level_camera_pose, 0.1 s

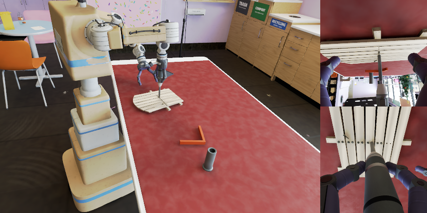R 40 605 1210, 1 100 6, -51 -4 86, 25, tips 0 -18 144, 0 24 146. L -39 684 1324, 34 70 -62, 88 -1 47, 109, tips 0 63 146, 0 -62 147. Base. Camera 758, 3 56 83, 100 -6 0
R510651552501600506449496586025t500500500i500500500 L490671581534570438588499547109t500500500i500500500 B500500500

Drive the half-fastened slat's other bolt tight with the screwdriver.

R510653552501600505449496586010t500524489i500461481
